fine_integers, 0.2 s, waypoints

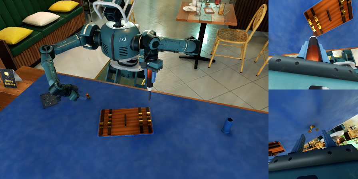R 397 -135 810, -65 30 -70, -56 -81 17, 55. L 409 320 1046, 0 0 -100, -34 -94 0, 30. Base. Camera 1201 518 1663, -72 -26 -64, -32 95 -3
39666,-13476,81028,-26635,9438,11911,5513,40900,31996,104630,30902,-5453,4,3047,0,0,0

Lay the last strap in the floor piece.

39206,-13281,80628,-26633,9435,11909,5513,40882,31978,104752,30903,-5456,12,0,5,4,0
